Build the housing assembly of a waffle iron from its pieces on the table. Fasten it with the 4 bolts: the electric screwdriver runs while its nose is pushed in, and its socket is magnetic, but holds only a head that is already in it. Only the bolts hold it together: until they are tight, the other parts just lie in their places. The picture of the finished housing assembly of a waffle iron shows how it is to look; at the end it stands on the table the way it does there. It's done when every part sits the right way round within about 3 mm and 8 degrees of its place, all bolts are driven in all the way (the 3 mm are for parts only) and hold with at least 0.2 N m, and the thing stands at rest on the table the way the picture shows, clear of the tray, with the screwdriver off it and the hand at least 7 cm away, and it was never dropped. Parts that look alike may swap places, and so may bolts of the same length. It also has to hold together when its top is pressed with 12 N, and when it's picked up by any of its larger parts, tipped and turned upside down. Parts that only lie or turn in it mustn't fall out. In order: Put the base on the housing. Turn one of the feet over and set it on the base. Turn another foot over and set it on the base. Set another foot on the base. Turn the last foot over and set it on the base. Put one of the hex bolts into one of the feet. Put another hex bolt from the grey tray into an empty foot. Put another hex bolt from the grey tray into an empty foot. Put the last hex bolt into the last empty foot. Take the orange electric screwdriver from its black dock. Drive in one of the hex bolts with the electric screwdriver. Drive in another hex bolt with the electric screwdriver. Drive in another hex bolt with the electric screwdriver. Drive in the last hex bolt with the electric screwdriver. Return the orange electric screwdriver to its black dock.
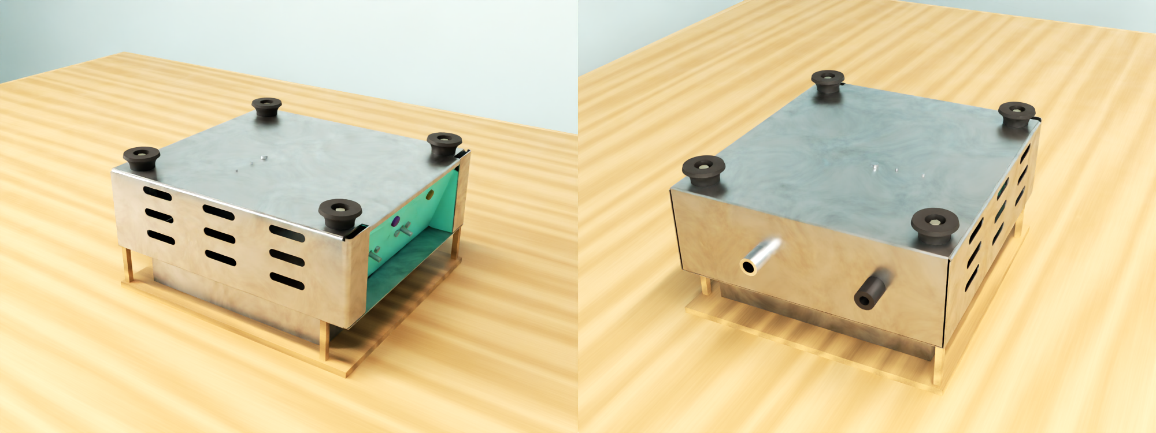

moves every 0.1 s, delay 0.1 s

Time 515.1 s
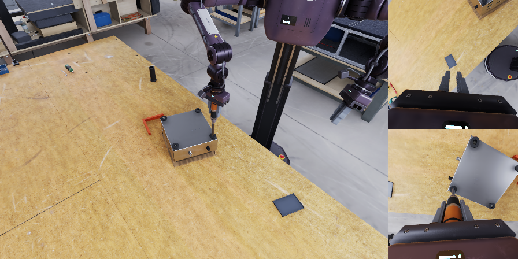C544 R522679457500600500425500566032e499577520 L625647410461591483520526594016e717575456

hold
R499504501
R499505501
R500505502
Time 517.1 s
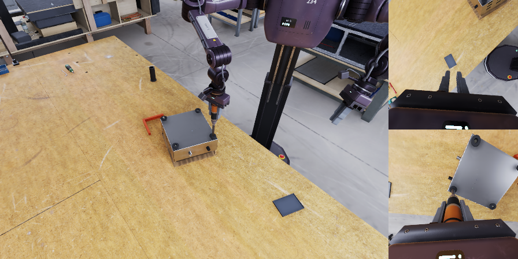C544 R522681457500600500425500566032e498585522 L625647410461591483520526594016e717575456

hold
hold
hold
hold
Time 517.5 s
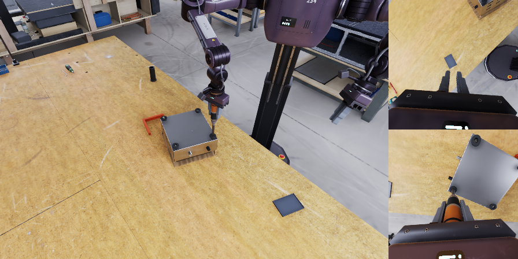C544 R522681457501600500425500566032e498585522 L625647410461591483520526594016e717575456

hold
R500505502
R500506502
hold
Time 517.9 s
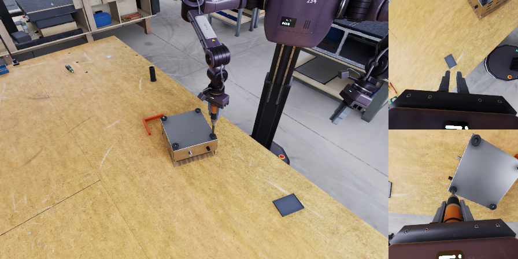C544 R522682457500600500425500566032e498585522 L625647410461591483520526594016e717575456

R499506502
R499507502
hold
hold
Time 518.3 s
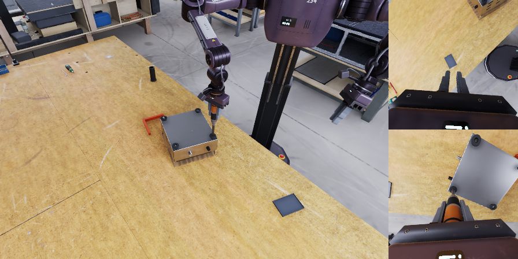C544 R522682457500600500425500566032e498585522 L625647410461591483520526594016e717575456

hold
hold
R499507502
hold
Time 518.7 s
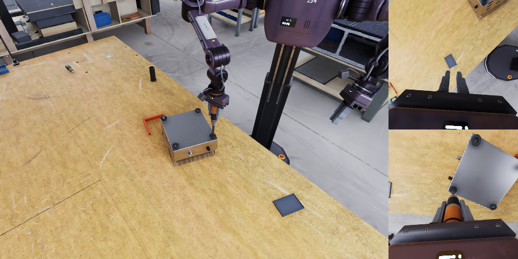C544 R522682457501600500425500566032e498586522 L625647410461591483520526594016e717575456

hold
hold
hold
R499507502
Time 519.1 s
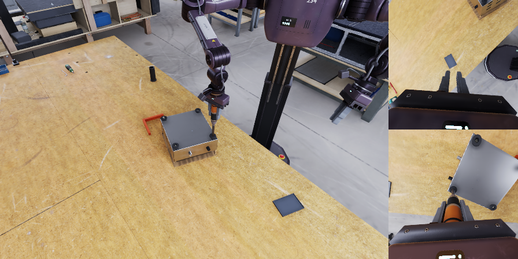C544 R522682457500600500424500565032e498586521 L625647410461591483520526594016e717575456

hold
hold
hold
hold
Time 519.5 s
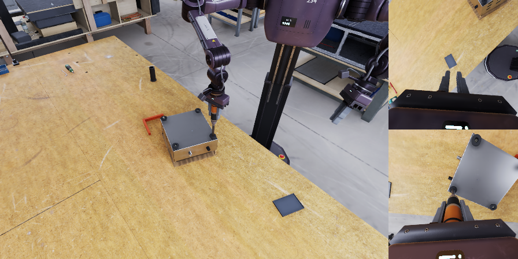C544 R522682457500600500425500566032e498586521 L625647410461591483520526594016e717575456

hold
hold
hold
Re500531507
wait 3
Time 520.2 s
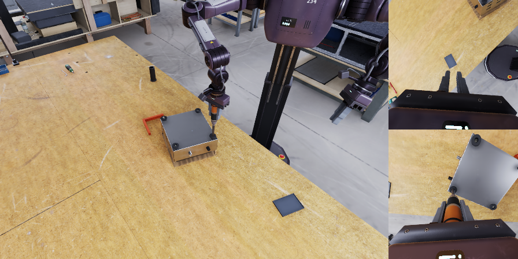C544 R522682457500600500425500566032e498593523 L625647410461591483520526594016e717575456

hold
hold
hold
hold
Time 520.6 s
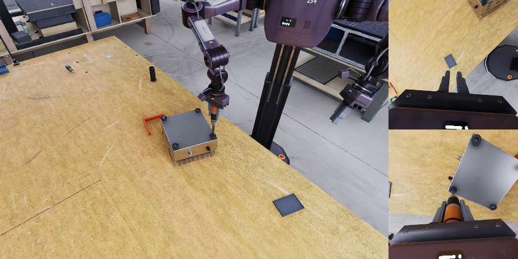C544 R522682457500600500425500566032e498593523 L625647410461591483520526594016e717575456

hold
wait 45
R499504502
R499499502e500495499
R499491501e499487498
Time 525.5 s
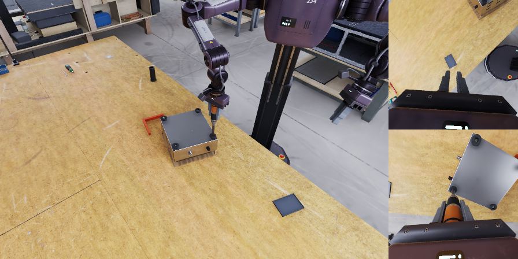C544 R522681457501600500425500566032e498591523 L625647410461591483520526594016e717575456

R497483502e498483499
R493473505499503501500e497477504
R489468510500507501500e496473508
R482472515500510500500e494474513 Le497501498
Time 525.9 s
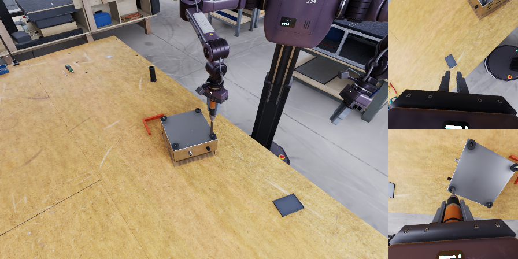C544 R519671459500600500428500570032e496582526 L624646410461591483520526594016e717573456

R474478519500511500500e494477518
R466482522500513500500e494479523
R461485523500513500500e494484525
R459491526500512500500
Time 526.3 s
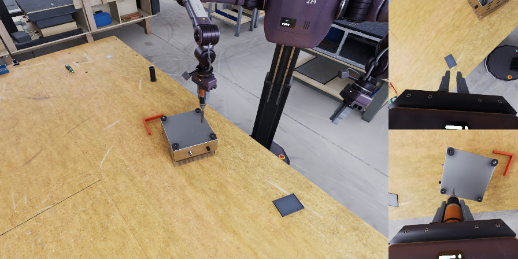C544 R507664466500600500441500581032e493574535 L624647410461591483520526594016e717576457

R459494527500512500500
R459496527501512501500
R458498526501512501500
R460503525500512500500
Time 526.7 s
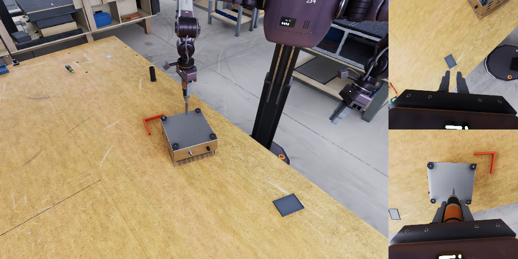C544 R488662478500600500457500590032e490574548 L624647410461591483520526594016e717575456

R463507524500512500500e499503514
R467511522500512501500
R472514519500512501500
R480516516500510501500
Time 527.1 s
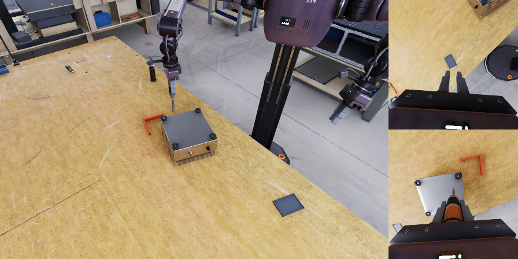C544 R470668489500600500477500597032e490577557 L624647410462591483520526594016e717575456

R487513510500508501500
R494508505
R500504501
hold
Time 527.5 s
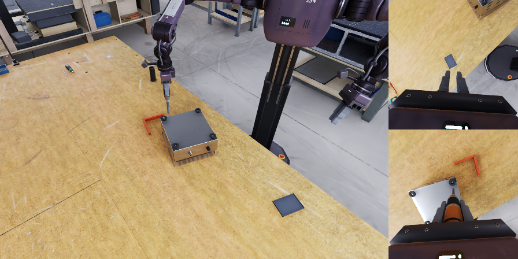C544 R466673492499600500484499599032e490578557 L624647410462591483520526594016e717575456

hold
R502498501499501500500
hold
R501498502500500500500
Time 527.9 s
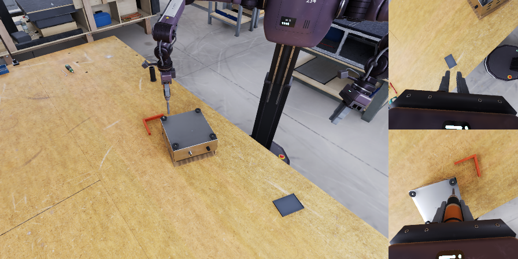C544 R466673492499600500485500599032e490579558 L624647410462591483520526594016e717575456

R501498501
hold
hold
hold
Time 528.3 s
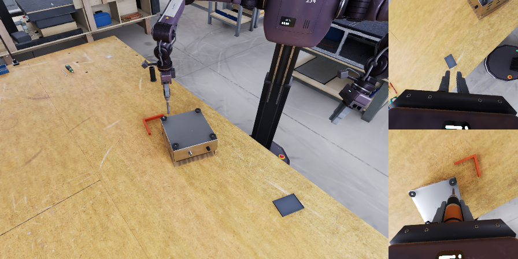C544 R466673492499600500485500599032e490578558 L624647410462591483520526594016e717575456

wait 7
R500498501
R497499500
R494500499
R491501499
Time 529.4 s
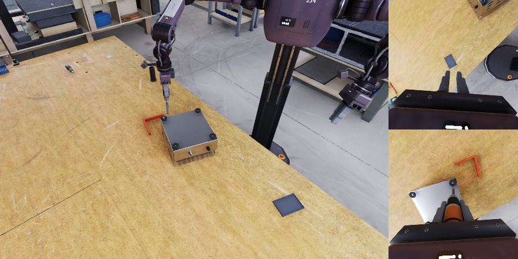C544 R465674491500600500485500599032e490578557 L624647410462591483520526594016e717575456

R490501499
R491501499
R494502500
R497503501
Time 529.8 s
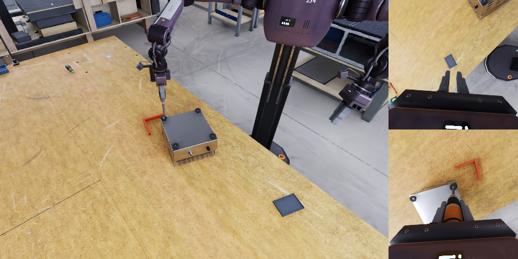C544 R460675490500600500485500599032e490579554 L624647410462591483520526594016e717575456

R500502501
R501501501
hold
R502498501
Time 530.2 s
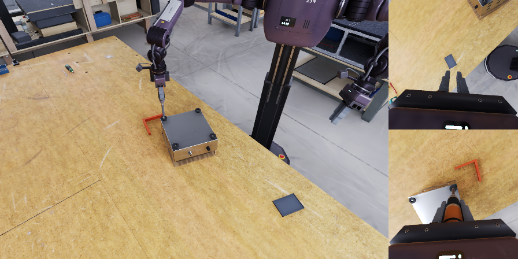C544 R459677491499600500485500599032e490579553 L624647410462591483520526594016e717575456

hold
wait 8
R502500500
R501502500
R501502501
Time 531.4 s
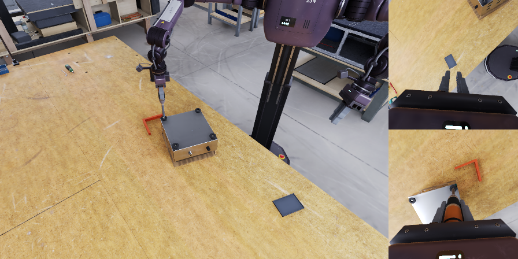C544 R459678490499600500485500599032e490580552 L624647410462591483520526594016e717575456

R502502501
R502502501
hold
R503500502
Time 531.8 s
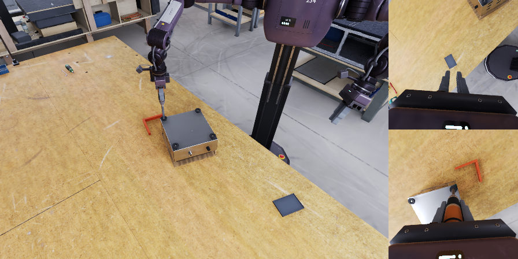C544 R459679490499600500485500599032e490580552 L624647410462591483520526594016e717575456

R503499501
hold
hold
hold
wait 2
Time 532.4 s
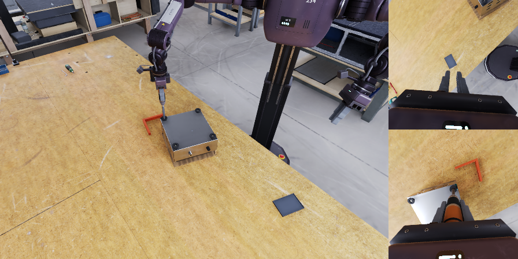C544 R460679490499600500485500599032e490580553 L624647410462591483520526594016e717575456

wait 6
R502499501
R502501501
R502504501
R501505501
